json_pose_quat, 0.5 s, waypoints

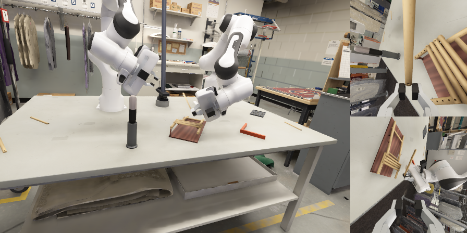R 486 -208 264, 1 87 -50, 1 50 87, 20. L 551 -22 139, -25 -82 -52, -34 57 -74, 10. Camera 1292 -426 406, -87 36 -33, 35 93 10
{"right": {"position": [0.486, -0.208, 0.264], "rotation": [0.001, 0.004, 0.865, 0.502], "gripper": 0.020}, "left": {"position": [0.551, -0.022, 0.139], "rotation": [0.194, 0.096, -0.866, 0.451], "gripper": 0.010}}

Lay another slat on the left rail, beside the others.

{"right": {"position": [0.532, -0.289, 0.297], "rotation": [0.000, 0.003, 0.953, 0.302]}, "left": {"position": [0.542, 0.012, 0.126], "rotation": [0.171, 0.261, -0.937, 0.160], "gripper": 0.007}}
